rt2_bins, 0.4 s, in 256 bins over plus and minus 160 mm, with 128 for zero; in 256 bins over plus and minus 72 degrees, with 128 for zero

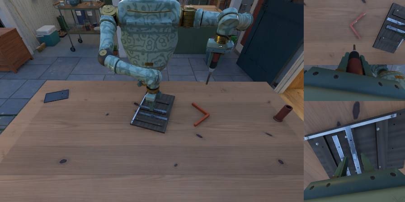R 485 28 53, 0 1 -100, -96 29 0, 40. L 411 341 297, 0 -1 -100, -22 -97 1, 32. Base. Camera 1105 21 690, -72 0 -69, -1 100 1

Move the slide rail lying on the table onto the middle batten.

0 128 128 153 128 128 128 110 128 128 128 128 128 128 205 128 128 128
